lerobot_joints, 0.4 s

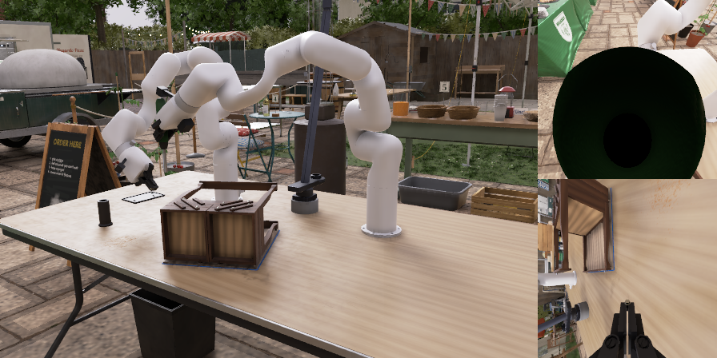R joints -79 6 40 137 34 76 -72, 366 -410 126, 0 76 -65, 24 -63 -74, 2. L joints 23 17 22 95 48 46 99, 480 -186 340, -7 -77 -63, -100 8 0, 29. Camera 1466 958 544, -77 -59 -23, -60 80 -3
{"right_j1.pos": -79.3, "right_j2.pos": 5.8, "right_j3.pos": 39.8, "right_j4.pos": 137.0, "right_j5.pos": 34.0, "right_j6.pos": 76.5, "right_j7.pos": -72.3, "right_grip.pos": 2, "left_j1.pos": 22.7, "left_j2.pos": 16.8, "left_j3.pos": 21.6, "left_j4.pos": 95.0, "left_j5.pos": 48.4, "left_j6.pos": 45.9, "left_j7.pos": 99.4, "left_grip.pos": 33}

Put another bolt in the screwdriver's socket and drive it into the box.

{"right_j1.pos": -77.0, "right_j2.pos": 18.9, "right_j3.pos": 46.7, "right_j4.pos": 132.0, "right_j5.pos": 43.0, "right_j6.pos": 78.7, "right_j7.pos": -105.8, "right_grip.pos": 0, "left_j1.pos": 22.6, "left_j2.pos": 16.9, "left_j3.pos": 21.7, "left_j4.pos": 95.6, "left_j5.pos": 49.1, "left_j6.pos": 45.3, "left_j7.pos": 98.5, "left_grip.pos": 0}
